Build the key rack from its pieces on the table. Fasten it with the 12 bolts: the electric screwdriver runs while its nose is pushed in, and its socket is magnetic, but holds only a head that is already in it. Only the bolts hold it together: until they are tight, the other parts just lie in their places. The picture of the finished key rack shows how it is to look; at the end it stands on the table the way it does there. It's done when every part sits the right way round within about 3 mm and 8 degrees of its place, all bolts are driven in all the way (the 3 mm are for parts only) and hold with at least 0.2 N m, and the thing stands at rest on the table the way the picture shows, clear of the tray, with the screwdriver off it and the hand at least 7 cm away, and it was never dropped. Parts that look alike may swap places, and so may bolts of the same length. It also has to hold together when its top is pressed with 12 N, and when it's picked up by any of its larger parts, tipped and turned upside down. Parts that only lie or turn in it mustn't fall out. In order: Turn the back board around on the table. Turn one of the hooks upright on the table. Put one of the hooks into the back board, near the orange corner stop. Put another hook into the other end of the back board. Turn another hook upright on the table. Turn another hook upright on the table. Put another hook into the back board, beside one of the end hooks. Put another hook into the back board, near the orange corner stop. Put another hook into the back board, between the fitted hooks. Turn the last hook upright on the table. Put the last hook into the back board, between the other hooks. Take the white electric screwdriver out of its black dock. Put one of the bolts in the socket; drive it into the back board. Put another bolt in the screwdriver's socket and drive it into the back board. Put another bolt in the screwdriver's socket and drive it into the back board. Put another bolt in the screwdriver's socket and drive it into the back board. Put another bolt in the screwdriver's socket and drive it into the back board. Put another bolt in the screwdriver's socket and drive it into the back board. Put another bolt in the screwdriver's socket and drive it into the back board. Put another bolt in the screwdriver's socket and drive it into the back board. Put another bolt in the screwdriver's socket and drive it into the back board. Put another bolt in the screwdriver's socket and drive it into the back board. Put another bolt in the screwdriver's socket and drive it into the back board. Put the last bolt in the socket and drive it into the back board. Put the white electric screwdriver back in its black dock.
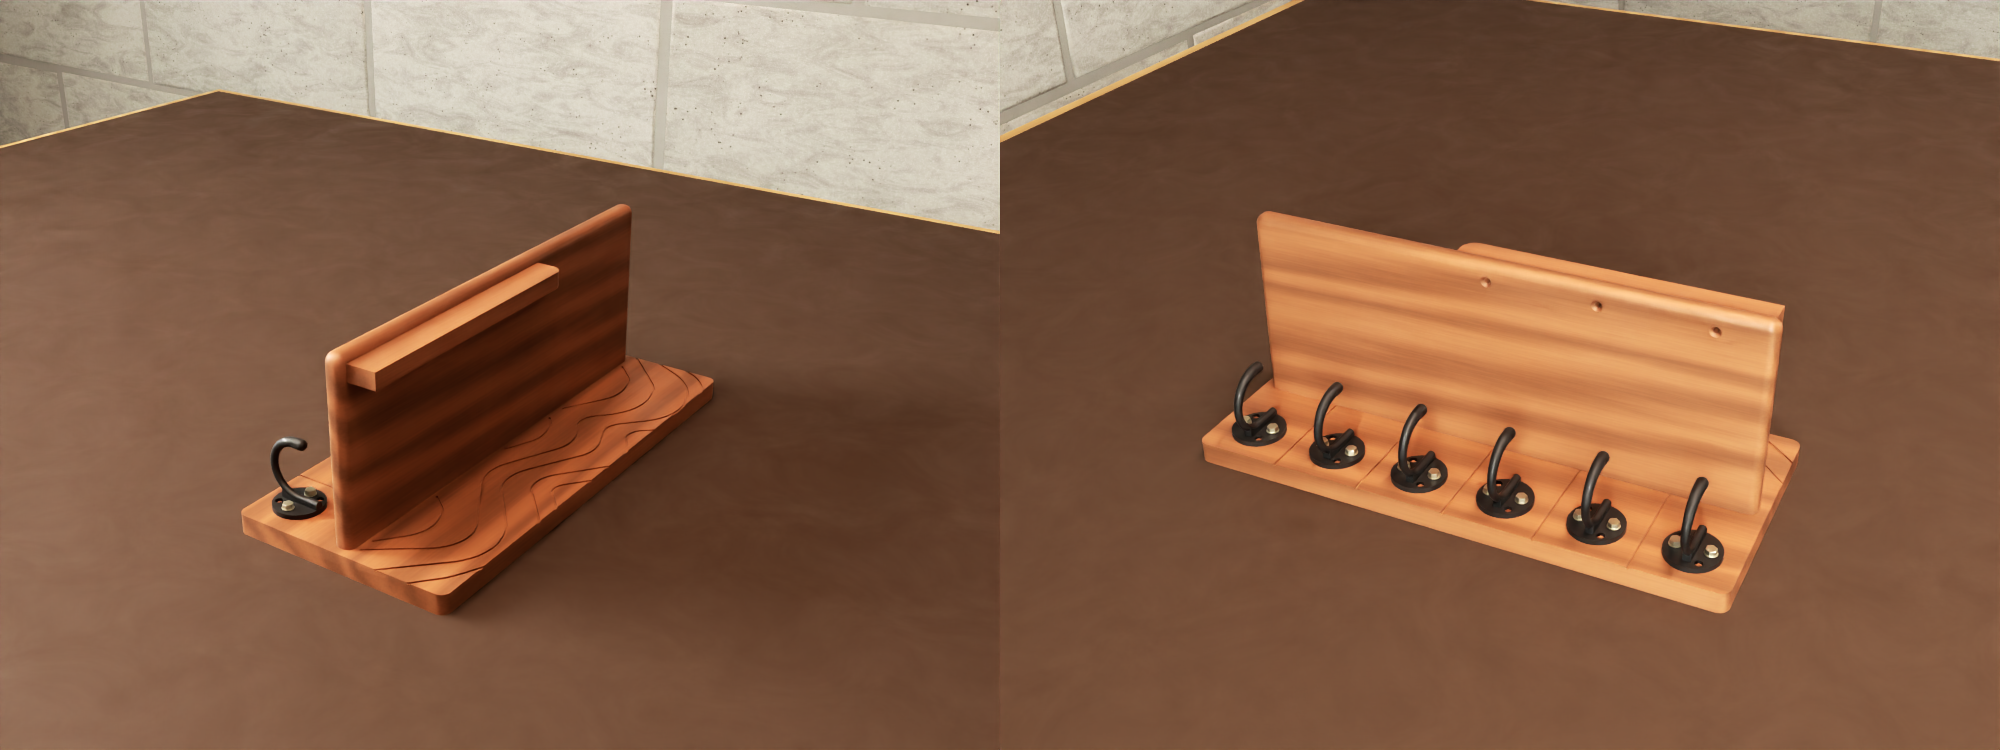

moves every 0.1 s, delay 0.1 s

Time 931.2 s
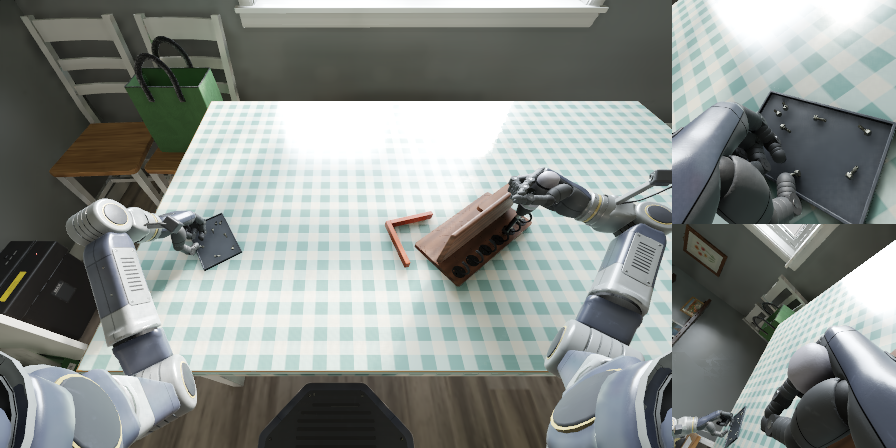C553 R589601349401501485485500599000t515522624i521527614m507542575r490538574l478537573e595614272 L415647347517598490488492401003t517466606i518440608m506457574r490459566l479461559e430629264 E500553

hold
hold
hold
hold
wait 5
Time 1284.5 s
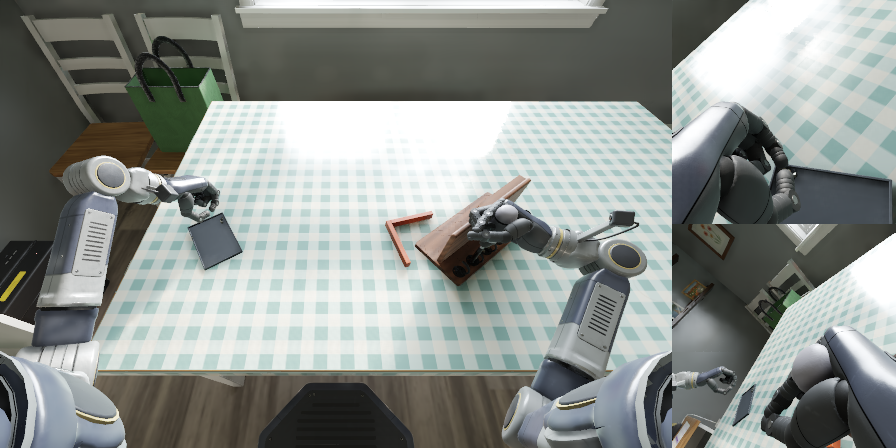C553 R563605330401507485485498599000t515522624i521527614m506539574r490538573l478537572e578629251 L425632359516598493456501410000t518463606i519446608m507456574r490460566l479461560e400611269 E500553

L503530509501518500500t500496500
R502503499 L501524504501509500500t500496500
L500515501501503500500t500499499i500502499
L500507500t501498498i501504498m500500498r500500498l500499498
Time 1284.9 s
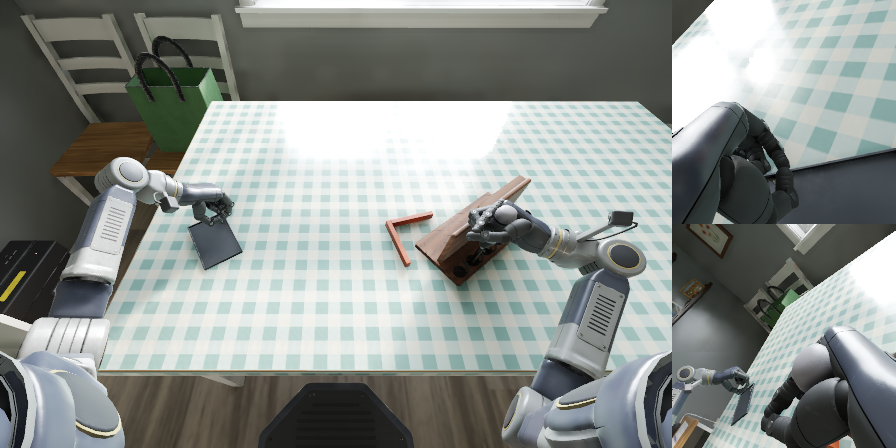C553 R563605330401507485485499599000t515522624i521527614m506539574r490538574l478537572e577629251 L427643363514598489434501425000t517460607i519448608m507456574r490460566l479461560e402609276 E500553

Lt501497498m500500497r500500497l501500497
R501503500t509526492 Lm500500497r500500497l501500497
L501499499t500497498m500500497r500500497l501500497
R501504499 Li500503498m500500497r500500497
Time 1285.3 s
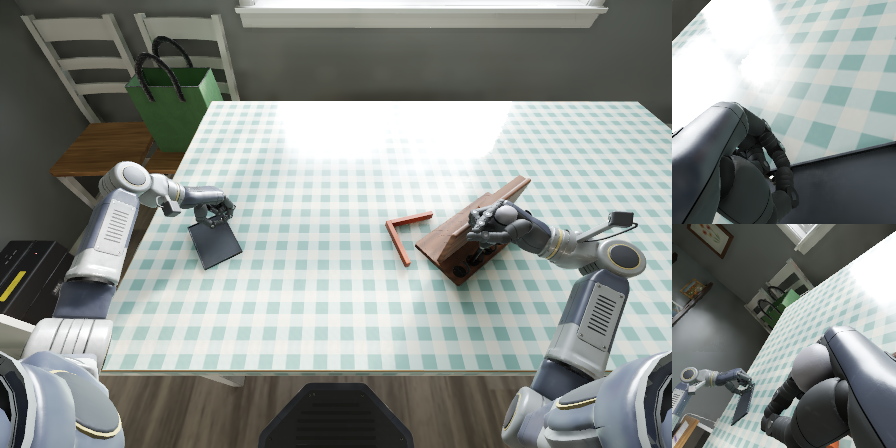C553 R563605330401507485485499599000t515522624i521527614m506539574r490538574l478537572e577629251 L427646363514598490433502426000t518460606i519449608m507456572r490460563l479461557e402610276 E500553

Lm500500497l500499498
Lm500500497r500499498
R502503500 Ll500499499
R502504500
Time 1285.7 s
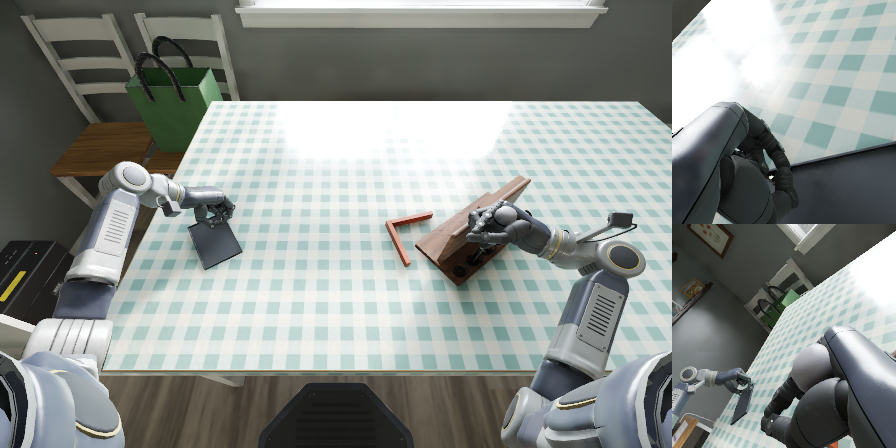C553 R563606330401507485485498599000t515522624i521527614m506539574r490538574l478537572e577629251 L427646363514598490433502426000t517460606i519449608m507456568r490459560l479460554e402610276 E500553

hold
hold
R502503501
R502503500
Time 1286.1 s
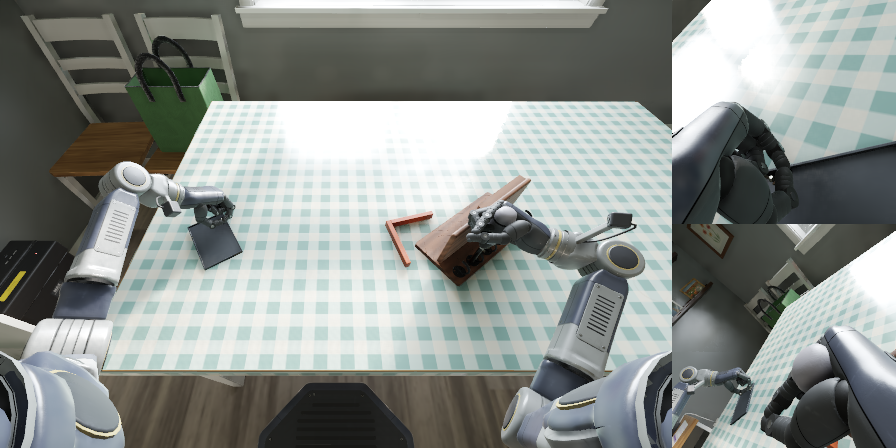C553 R563606330401507485485498599000t516522624i521527614m507539574r490538574l478537572e577629251 L427646363514598490433502426000t517460606i519449608m507456567r490459559l479460554e402610276 E500553

hold
hold
R502504499
hold
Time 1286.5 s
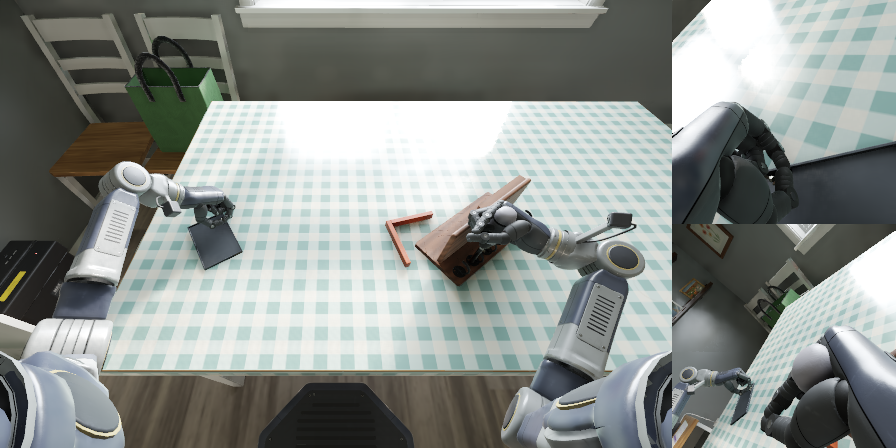C553 R563606330401507485485498599000t516522624i521527614m507539574r490538574l478537572e577629251 L427646363514598490433502426000t517460606i519449608m507456567r490459559l479460554e402610276 E500553

hold
hold
hold
hold
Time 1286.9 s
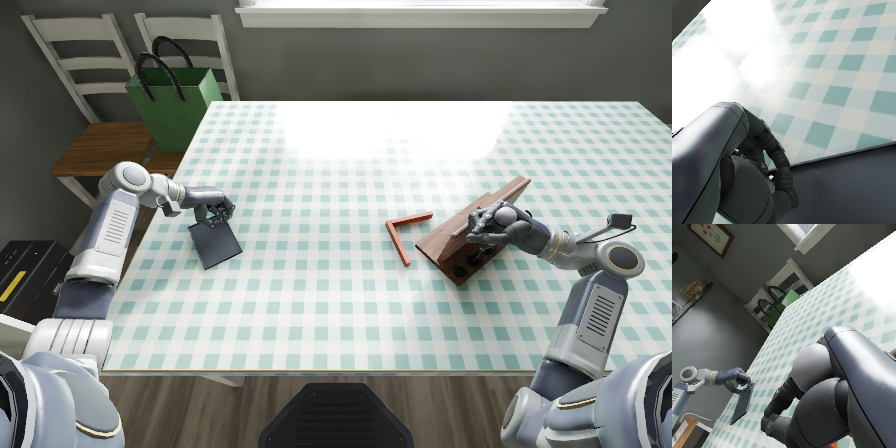C553 R563606330401507485485498599000t516522624i521527614m507539574r490538574l478537572e577629251 L427646363514598490433502426000t517460606i519449608m507456567r490459559l479460554e402610276 E500553

R501503500500500500500
hold
hold
R502500499500499500500
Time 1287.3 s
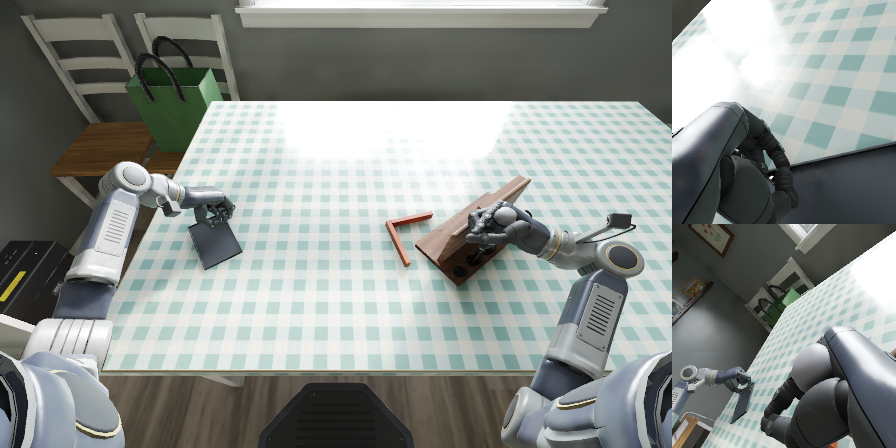C553 R563606330401507484484498599000t516522624i521527614m507539574r490538573l478537572e577629251 L427646363514598490433502426000t517460606i519449608m507456567r490459559l479460554e402610276 E500553

R502498498500498500500
R502498498500497501500
R502497498500496500500e509496502
R502497498
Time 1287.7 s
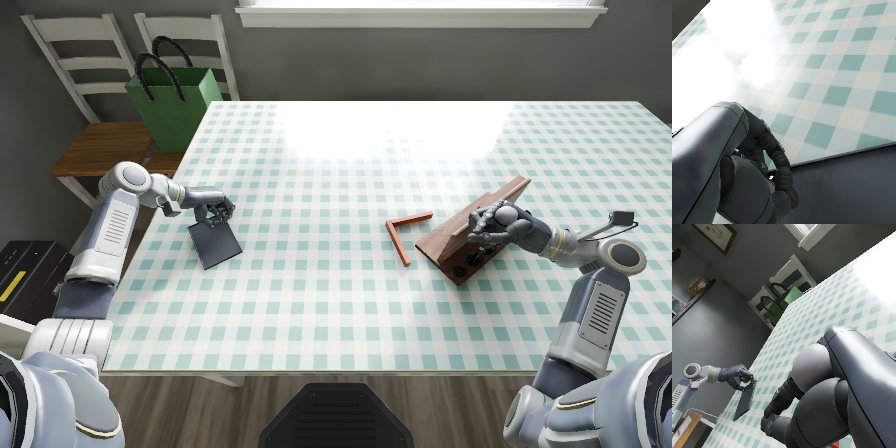C553 R563605329402507482482498598000t516521624i521527614m507539574r490538573l478537572e578628251 L427646363514598490433502426000t517460606i519449608m507456567r490459559l479460554e402610275 E500553

R502496499
R501494499
R500494499
R499496499
